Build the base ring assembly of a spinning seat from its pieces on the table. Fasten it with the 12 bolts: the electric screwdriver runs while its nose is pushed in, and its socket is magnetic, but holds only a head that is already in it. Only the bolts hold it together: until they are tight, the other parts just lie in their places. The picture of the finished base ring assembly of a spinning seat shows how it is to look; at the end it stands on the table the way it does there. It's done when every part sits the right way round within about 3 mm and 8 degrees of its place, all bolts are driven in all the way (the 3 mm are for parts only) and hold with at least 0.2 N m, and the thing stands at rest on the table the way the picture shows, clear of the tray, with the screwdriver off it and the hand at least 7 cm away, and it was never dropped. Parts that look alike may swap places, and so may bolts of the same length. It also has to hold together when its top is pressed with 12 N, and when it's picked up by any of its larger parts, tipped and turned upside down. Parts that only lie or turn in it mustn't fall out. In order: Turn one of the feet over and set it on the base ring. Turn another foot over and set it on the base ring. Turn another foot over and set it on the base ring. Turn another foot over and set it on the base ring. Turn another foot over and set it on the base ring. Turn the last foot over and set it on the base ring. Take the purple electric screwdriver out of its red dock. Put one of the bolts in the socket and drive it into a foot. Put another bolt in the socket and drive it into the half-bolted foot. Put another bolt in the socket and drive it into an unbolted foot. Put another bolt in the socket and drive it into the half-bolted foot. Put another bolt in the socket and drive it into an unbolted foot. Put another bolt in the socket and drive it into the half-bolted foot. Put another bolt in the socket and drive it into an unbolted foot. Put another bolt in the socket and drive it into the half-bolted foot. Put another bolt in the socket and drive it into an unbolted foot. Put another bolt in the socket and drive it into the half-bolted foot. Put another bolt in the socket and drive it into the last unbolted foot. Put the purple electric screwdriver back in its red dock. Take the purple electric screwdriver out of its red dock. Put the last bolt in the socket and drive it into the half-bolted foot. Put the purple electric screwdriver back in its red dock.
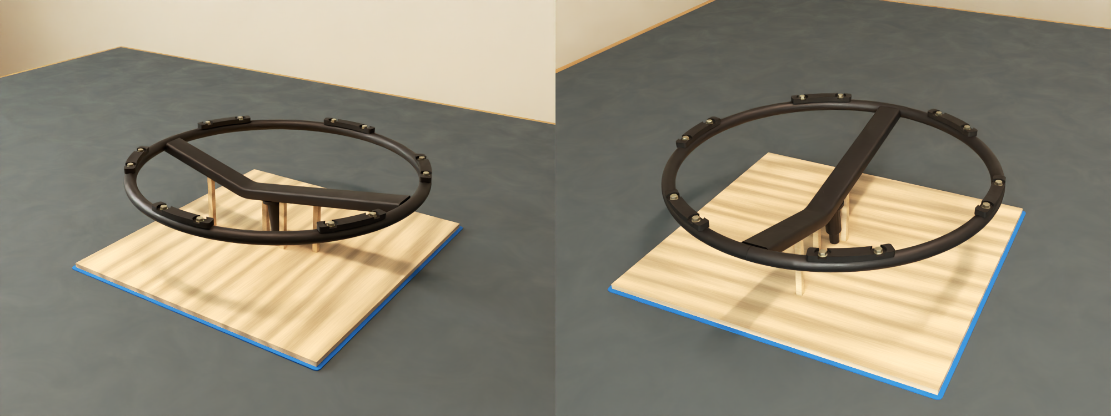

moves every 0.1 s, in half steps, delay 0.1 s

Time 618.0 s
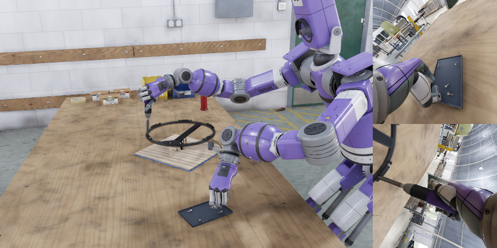C519 R442597623406530516483500401000t566595579i521540586m505532575r489525558e556603663 L520657504500600500542500591004t518467606i518440608m506456574r490459566e586594477

R493510499501502498500
R487512497502500494500
R483512495504500493500
R481512494505500491500
R480512496504500490500
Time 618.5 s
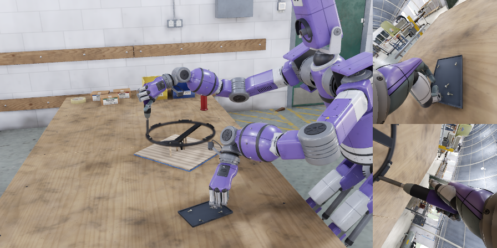C519 R440597623408534517483502401000t566595579i521540586m505532575r489525558e553600660 L520657504500600499542500591004t518467606i518440608m506456574r490459566e586594477

R483514498502500491500
R487514499
R493512499503500500500
hold
R496510499502500501500
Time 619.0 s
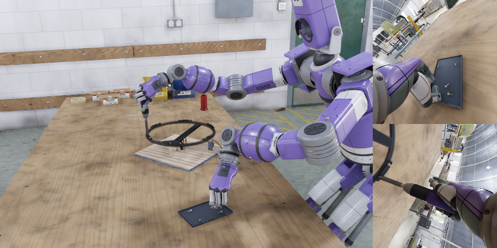C519 R438598622410540517483505401000t566596579i521540586m505532575r489525558e551597657 L520657504500600499542500591004t518467606i518440608m506456574r490459566e586594477

hold
R497510500
R497510500502500501500
R493510499503500497500
R490512499504500495500
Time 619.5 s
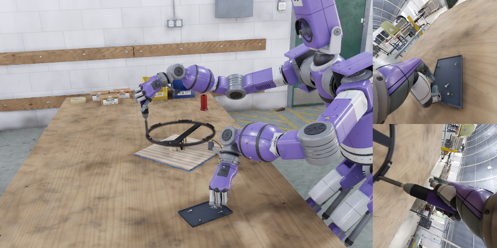C519 R437598622410541517484505402000t566596579i521540586m505532575r489525558e550596656 L520657504500600500542500591004t518467606i518440608m506456574r490459566e586594477

R489512498502500494500
R487512499502502494500
R489512498504500495500
R491512498504500495500
R493512499504500495500
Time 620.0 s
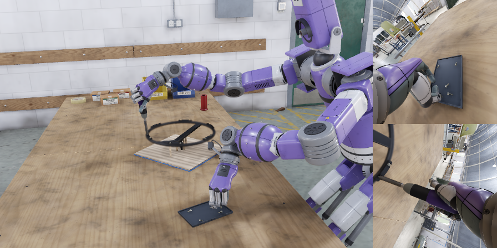C519 R435599621413546518484508402000t566596579i521540586m505532575r489525558e547592652 L520657504500600499542500591004t518467606i518440608m506456574r490459566e586594477

R493512499503500497500
R493512499503500497500
R494512500503500497500
R494510500503500497500
hold
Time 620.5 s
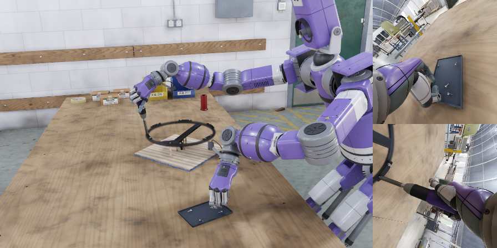C519 R434600621415549519484510402000t566596579i521540586m505532575r489525558e546589650 L520657504500600500542500591004t518467606i518440608m506456574r490459566e586594477

R502508501500500503500
R507508504499500507500
R512506505498500511500
R513506506497500513500
R514508505498500514500
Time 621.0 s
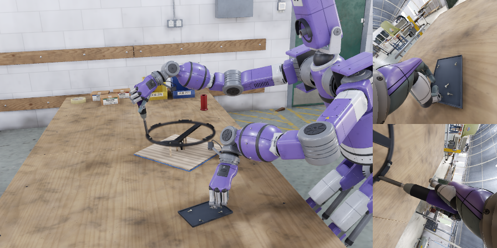C519 R435599621413546518483508402000t566596579i521540586m505532575r489525558e548593653 L520657504500600500542500591004t518467606i518440608m506456574r490459566e586594477

R513508506498500511500
R510508504499500510500
R505508504499500507500r500504494
R502510501
hold
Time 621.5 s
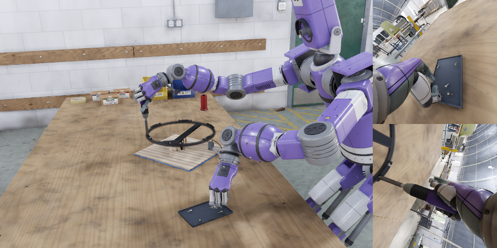C519 R438598622410540518483505402000t566596579i521540586m505532575r489525558e551597657 L520657504500600500542500591004t518467606i518440608m506456574r490459566e586594477

hold
hold
R500508500
R503498500
R503492500
